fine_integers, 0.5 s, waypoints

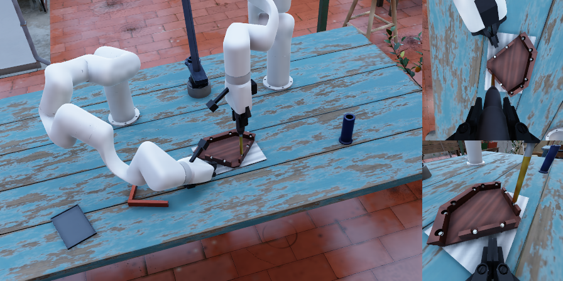R 480 -81 31, -48 71 -52, 83 56 0, 0. L 461 35 202, 1 1 -100, -98 -17 -1, 33. Camera 1536 -289 1113, -73 15 -67, 27 96 -7
48010,-8064,3106,-10185,-19175,-5751,0,46084,3544,20202,-23997,20117,-14,3322

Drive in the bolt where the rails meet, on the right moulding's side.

47840,-8217,2116,-10307,-19221,-5658,0,46100,3674,20067,-23994,20116,-28,0
